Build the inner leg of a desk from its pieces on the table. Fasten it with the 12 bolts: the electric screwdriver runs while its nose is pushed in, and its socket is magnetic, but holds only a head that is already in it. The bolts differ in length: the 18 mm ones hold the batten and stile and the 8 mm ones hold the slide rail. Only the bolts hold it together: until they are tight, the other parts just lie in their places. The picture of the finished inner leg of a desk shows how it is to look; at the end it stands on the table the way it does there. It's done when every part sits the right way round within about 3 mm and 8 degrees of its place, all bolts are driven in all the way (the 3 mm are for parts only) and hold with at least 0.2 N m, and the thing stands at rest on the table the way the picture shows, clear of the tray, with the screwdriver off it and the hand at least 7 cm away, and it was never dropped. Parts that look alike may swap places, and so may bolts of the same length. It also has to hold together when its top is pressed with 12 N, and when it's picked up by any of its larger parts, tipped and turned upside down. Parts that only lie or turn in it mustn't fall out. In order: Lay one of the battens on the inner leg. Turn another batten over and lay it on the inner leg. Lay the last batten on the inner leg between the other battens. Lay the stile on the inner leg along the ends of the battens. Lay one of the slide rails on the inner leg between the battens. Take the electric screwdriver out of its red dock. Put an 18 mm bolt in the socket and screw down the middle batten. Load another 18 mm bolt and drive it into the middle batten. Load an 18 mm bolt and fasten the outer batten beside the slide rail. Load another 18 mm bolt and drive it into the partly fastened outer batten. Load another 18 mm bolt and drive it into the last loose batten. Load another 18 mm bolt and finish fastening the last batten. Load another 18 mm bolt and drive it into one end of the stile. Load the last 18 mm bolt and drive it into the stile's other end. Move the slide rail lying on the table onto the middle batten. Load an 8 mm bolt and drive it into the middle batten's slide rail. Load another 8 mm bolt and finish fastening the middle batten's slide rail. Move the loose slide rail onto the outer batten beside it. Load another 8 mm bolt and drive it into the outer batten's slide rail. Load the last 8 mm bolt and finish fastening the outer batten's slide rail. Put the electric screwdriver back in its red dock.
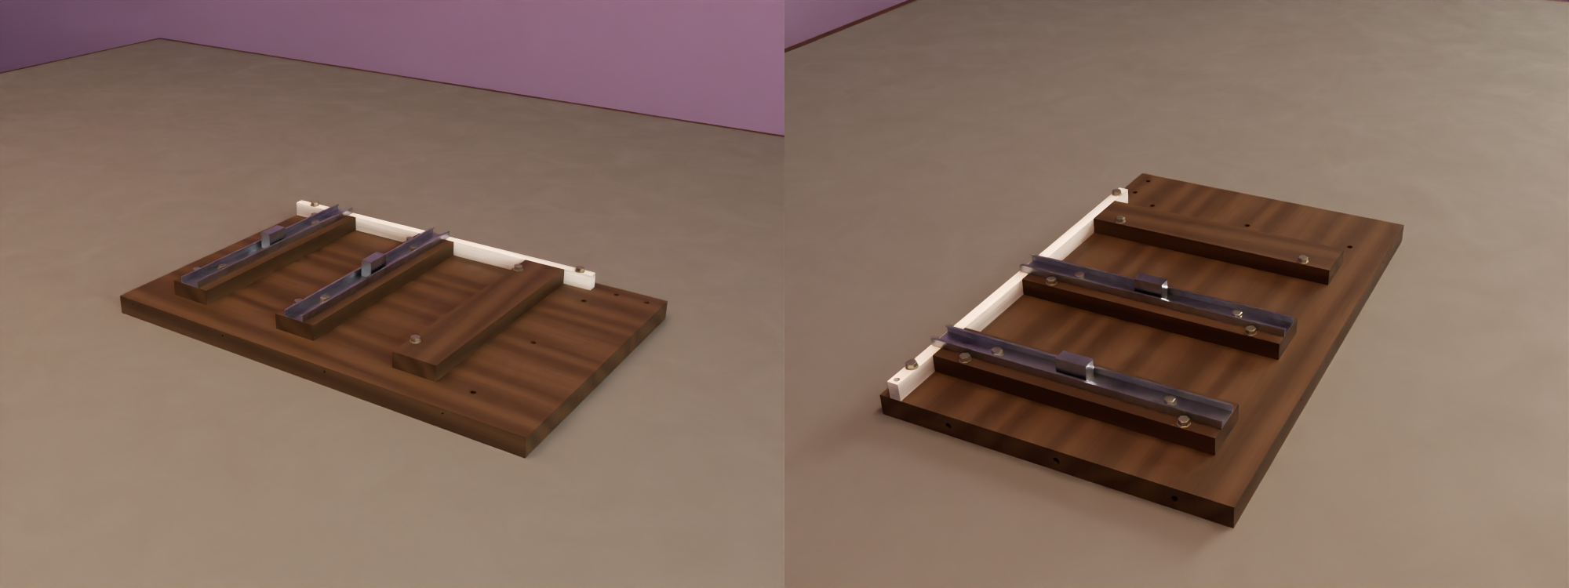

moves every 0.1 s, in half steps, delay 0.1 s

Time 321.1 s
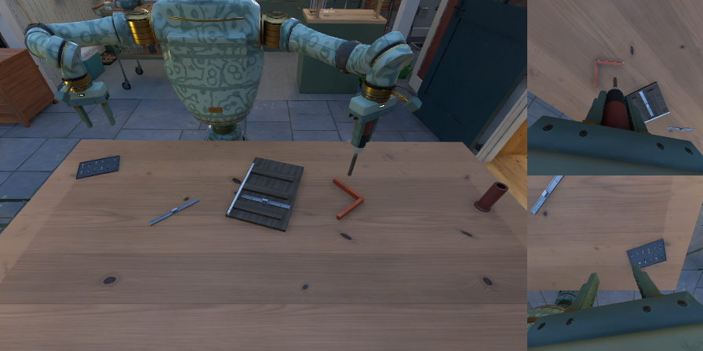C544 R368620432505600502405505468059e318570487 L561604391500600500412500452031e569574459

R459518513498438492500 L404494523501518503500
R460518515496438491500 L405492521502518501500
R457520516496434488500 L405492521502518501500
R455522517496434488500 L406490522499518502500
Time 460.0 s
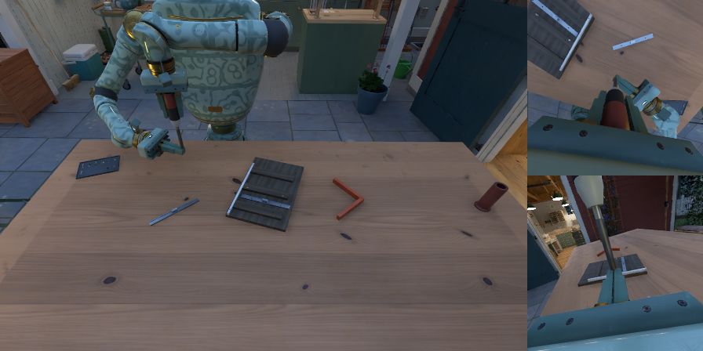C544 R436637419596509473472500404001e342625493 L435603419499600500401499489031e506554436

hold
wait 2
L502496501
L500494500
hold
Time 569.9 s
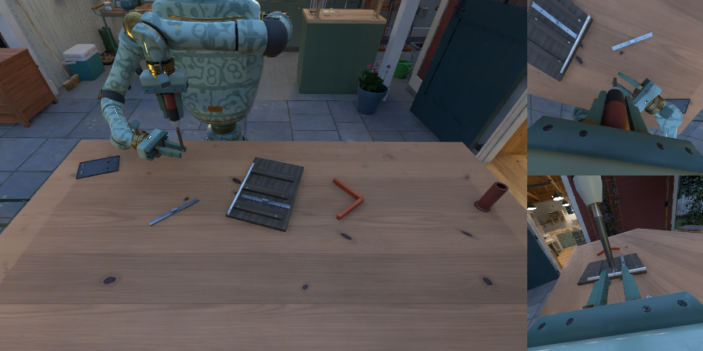C544 R434638419596510473473500404024e346629497 L437603418500600500401500489031e507554436

R430508515509502508500 L572504497500508500500
R412512517517502515503 L592516500500508500500
R409518514526504523500 L597526506500510500500
R406524512533506530494 L598530509501512498500
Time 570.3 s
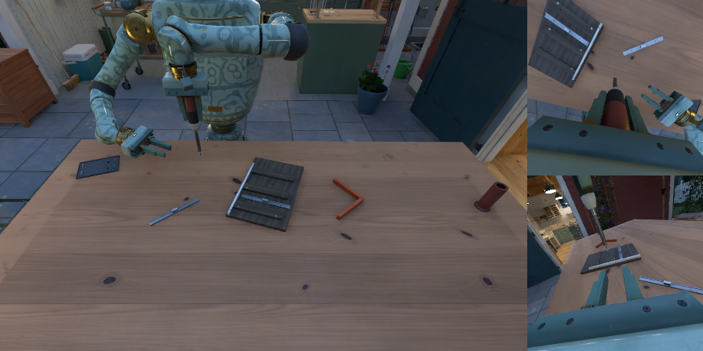C544 R416641423593523473470509405027e333619502 L455607418499600499400499495031e525557436

R402528510537508535500 L598528509501512498500
R399530511539512536497 L596528508501514498500
R396532513540514539500 L597528506501514498500
R393530514537516539500 L597528506501512498500
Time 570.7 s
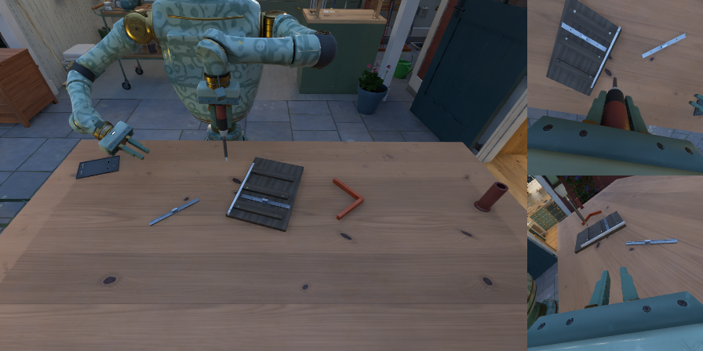C544 R394647425581554477458526413019e321601503 L476613419499600499400499505031e545564442

R393530514535520538500 L597528506500512500500
R393530514534522540497 L598528504500512500500
R393528514533522542507 L596530505501512498500
R389526512530524542500 L594532504501512498500
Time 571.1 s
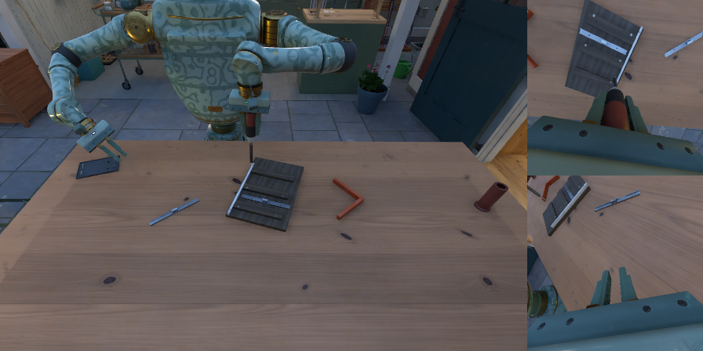C544 R371653428558579483437531429016e316588503 L497620420499600500401499514031e562571452

R389526512529526541500 L595532507500512500500
R392524511526526542497 L595532507500512500500
R398522510521526541500 L590528506500512500500
R399524511520528540500 L578524506500510500500
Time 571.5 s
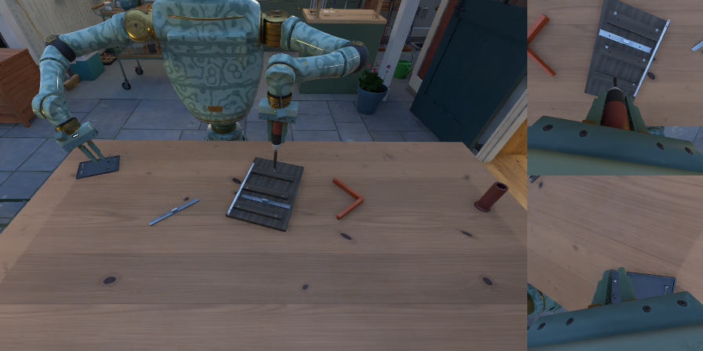C544 R348658431529595491416521449013e315584503 L517627421499600500403499524031e574576466

R399524511517528541500 L558516505501508498500
R409522510515524537500 L534508502
R433516506511518528500 L513502501
R460510504506512518503
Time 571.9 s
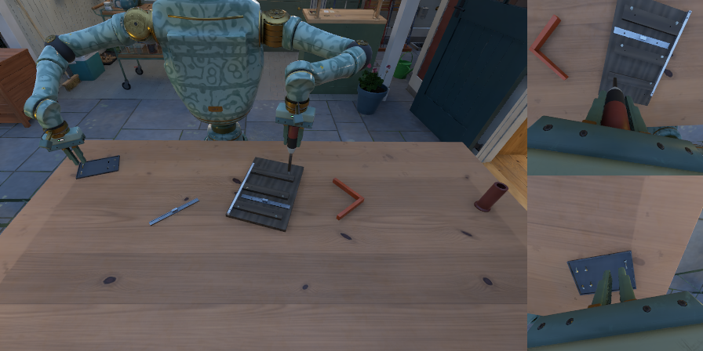C544 R329663433504600499406503467013e316585501 L525630421500600500404499527031e578577472

R485502502
R496500502501500503494 L499498502
hold
hold
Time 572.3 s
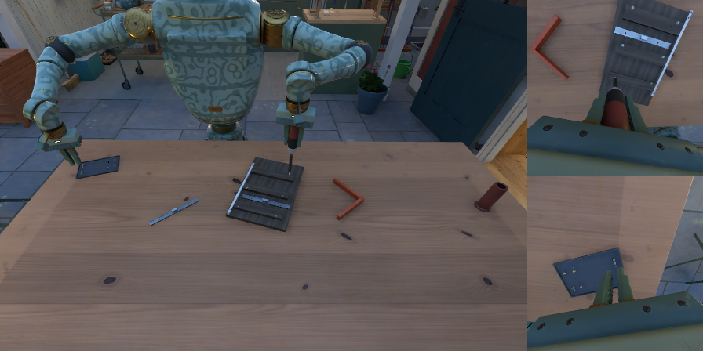C544 R327663433500600500405500469010e316585501 L525630421500600500404500527031e578577472

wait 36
L500498500
L499504497
L500510496
L500512496
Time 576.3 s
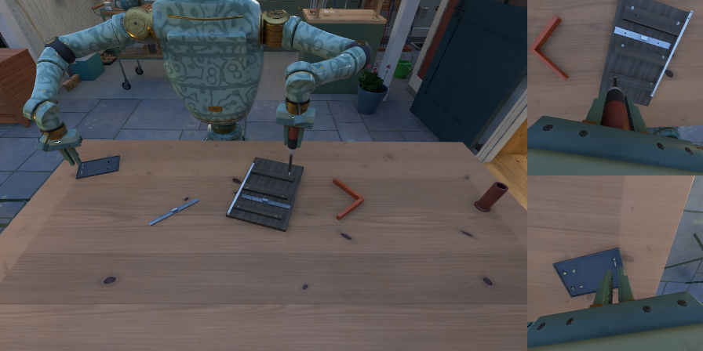C544 R327663433500600500405500469010e316585501 L525631421500600500404500527031e578578471

L501510498
L500506500
L500504500
L500502500
